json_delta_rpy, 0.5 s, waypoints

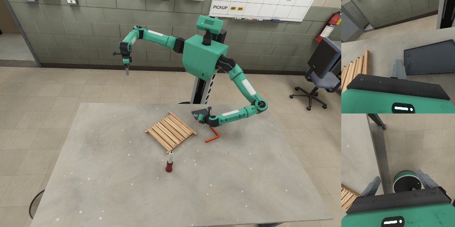R 558 -441 253, -1 0 -100, -69 -73 1, 106. L 437 210 38, -24 -85 -47, -69 49 -53, 0. Base. Camera 1427 586 1127, -58 -37 -73, -60 80 8

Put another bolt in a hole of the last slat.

{"right": {"position": {"x": 0.2, "y": 0.1, "z": -0.1}}, "left": {"position": {"x": -15.0, "y": 9.0, "z": -13.8}, "rotation": {"roll": 0.1, "pitch": 0.0, "yaw": -0.8}}}
